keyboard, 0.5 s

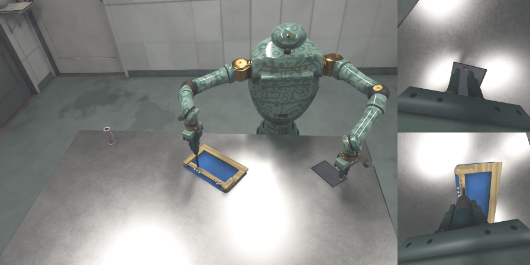R -136 1095 1135, -1 100 0, 55 0 84, 35. L 567 1233 1000, 1 100 0, -87 1 -49, 18. Base. Camera 1282, -7 66 74, 99 11 0

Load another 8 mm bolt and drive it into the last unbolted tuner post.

R> a1 w2 x10
